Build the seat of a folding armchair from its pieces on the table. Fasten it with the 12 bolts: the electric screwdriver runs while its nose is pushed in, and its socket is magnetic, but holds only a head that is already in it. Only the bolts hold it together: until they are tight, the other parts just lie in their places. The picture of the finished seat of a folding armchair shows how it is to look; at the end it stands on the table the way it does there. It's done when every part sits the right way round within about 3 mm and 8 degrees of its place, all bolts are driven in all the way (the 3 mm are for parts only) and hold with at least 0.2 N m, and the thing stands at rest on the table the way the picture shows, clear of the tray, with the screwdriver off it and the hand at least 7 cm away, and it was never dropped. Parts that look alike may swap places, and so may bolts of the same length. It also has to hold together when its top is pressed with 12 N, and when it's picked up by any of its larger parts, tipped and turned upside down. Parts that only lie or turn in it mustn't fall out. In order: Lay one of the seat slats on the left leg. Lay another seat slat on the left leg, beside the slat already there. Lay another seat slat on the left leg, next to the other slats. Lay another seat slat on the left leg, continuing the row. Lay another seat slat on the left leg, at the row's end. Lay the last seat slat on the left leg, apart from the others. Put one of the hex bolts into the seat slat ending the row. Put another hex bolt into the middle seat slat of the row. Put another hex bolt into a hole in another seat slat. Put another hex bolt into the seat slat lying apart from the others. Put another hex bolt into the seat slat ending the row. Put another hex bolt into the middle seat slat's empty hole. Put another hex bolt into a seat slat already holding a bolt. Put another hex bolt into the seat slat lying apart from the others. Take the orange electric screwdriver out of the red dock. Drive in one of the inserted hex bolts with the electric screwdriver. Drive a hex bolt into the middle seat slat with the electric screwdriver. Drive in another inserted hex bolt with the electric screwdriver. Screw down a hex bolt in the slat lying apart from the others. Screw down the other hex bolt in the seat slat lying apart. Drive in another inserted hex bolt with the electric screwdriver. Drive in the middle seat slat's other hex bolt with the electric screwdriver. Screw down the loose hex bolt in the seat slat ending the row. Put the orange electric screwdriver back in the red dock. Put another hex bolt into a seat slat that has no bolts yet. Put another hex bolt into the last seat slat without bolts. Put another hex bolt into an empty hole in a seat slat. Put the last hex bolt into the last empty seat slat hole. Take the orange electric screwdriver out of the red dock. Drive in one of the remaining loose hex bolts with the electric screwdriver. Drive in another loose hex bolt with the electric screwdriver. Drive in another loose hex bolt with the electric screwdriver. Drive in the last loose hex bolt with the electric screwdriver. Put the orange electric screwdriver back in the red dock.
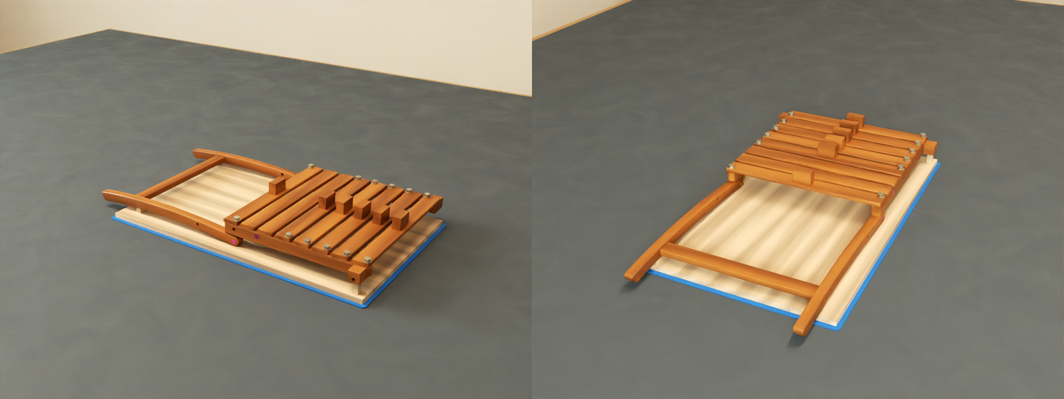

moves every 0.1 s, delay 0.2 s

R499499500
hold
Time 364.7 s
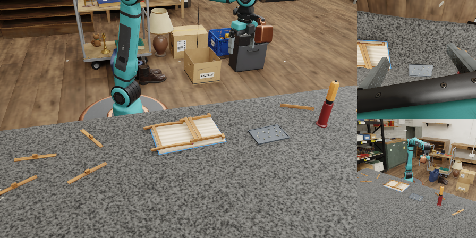C536 R573646575499600500585501553110

hold
R498498501
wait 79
B501501500
B504506500
B509514500
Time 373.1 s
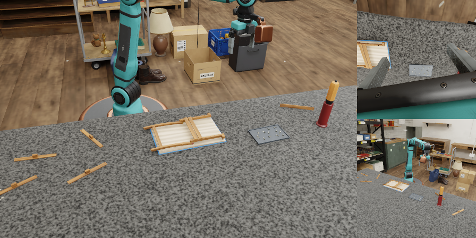C536 R573646575499600500585501553110

B515524500
B520532500
B524539500
B528545500
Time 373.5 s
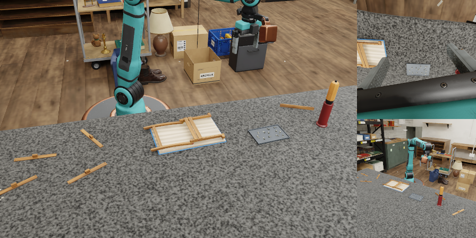C536 R581646575499600500585501553110

B532550499
B535555499
B536558500
B537559500
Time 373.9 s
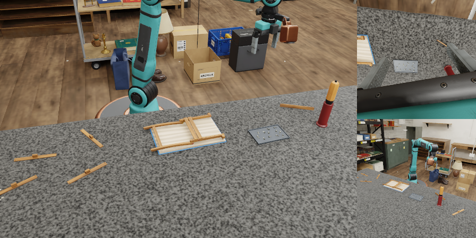C536 R605646575499600500585501553110

B537559500
B537558500
B535555500
B532551499
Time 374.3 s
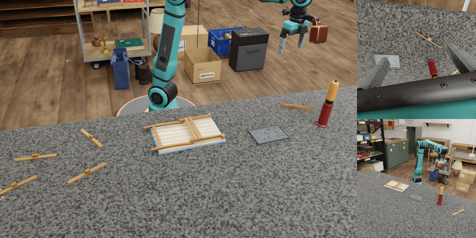C536 R634646575499600500585501553110

B529546499
B525540500
B521533500
B516525500
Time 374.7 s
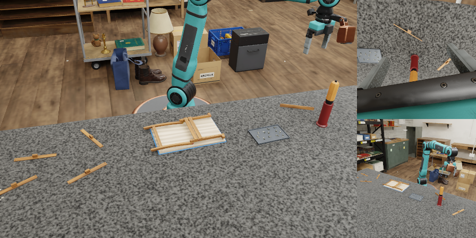C536 R659646574499600500585501553110

B511516500
B505507500
hold
hold
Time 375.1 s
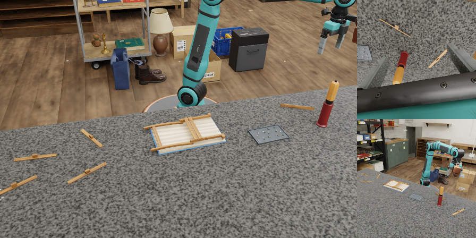C536 R670646574499600500585501553110

hold
hold
hold
hold
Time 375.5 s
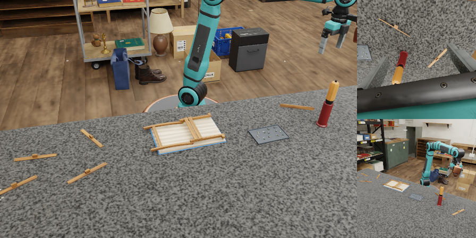C536 R670646574499600500585501553110

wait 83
R499497500
R498489501500497500500
R497481501501493500491
R494490501501484501500
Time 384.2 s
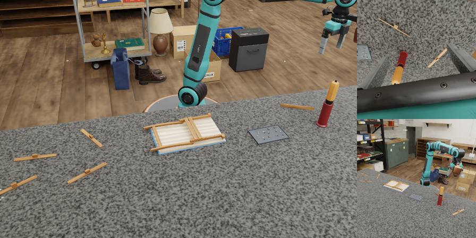C536 R670645574499600500584501553110

R490508500502474502487
R488524500502468503500
R487528499503466503492
R487529499502466503500
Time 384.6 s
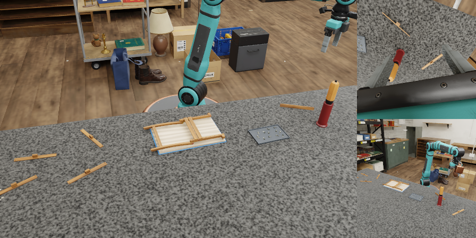C536 R668646574496600502565501576093

R487530499502466503493
R486530499501466503500
R486530498501466504493
R486530497501465504500
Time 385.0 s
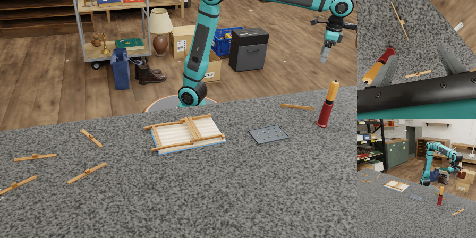C536 R663658574491600502526501597078

R487530497500466504492
R487530497500466503500
R487529498499466503493
R486529497499466503500
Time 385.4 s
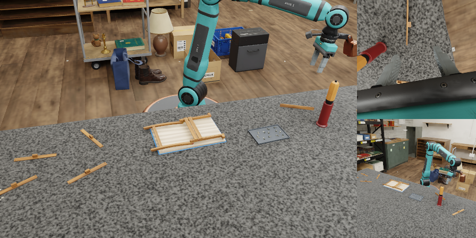C536 R658670573486599497481500598063

R486528497498466503492
R487529496498466503500
R488529497497466503493
R488530497497466503500
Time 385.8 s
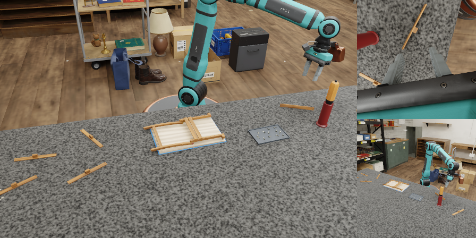C536 R654681571485598489440500580048

R488530498497466502492
R488531498497466502500
R489532498497467501500
R492533499498474501500
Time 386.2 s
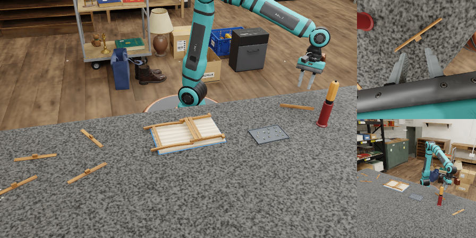C536 R650693570489597479411499545033

R494530499498484500500
R497520500499493500500
R498508500500498500503
hold
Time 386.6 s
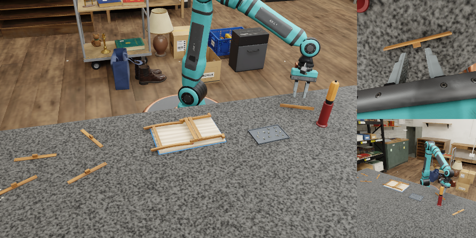C536 R647705570493597475402499521033

R499499500500500500496
hold
hold
hold
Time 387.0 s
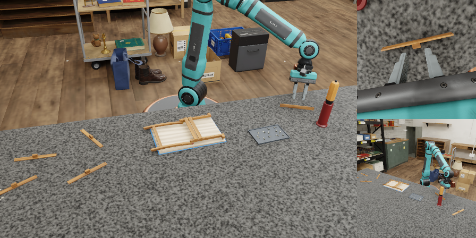C536 R647706570493597475402498521032

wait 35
R498503500
R497509499500500499500
R497515498
R498516498
R499513499
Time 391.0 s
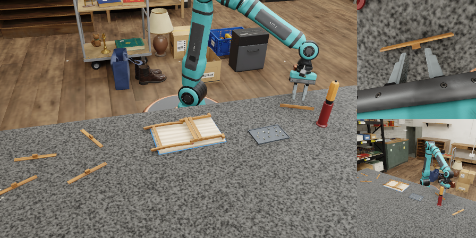C536 R647708570494597475402499521032

R500507500
R499502499
R498500496
R497499492
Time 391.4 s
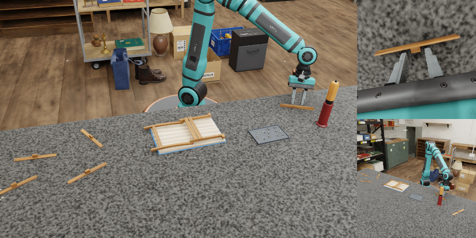C536 R647713569494597475402499521032

R497499489
R496498488
R496498487
R496498489
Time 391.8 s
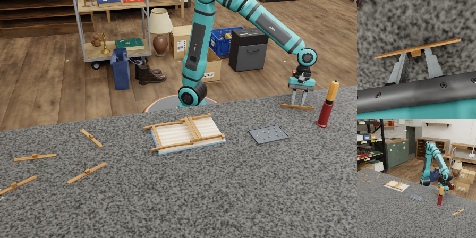C536 R647713567494597475402499521032

R497498491
R498498494
hold
hold
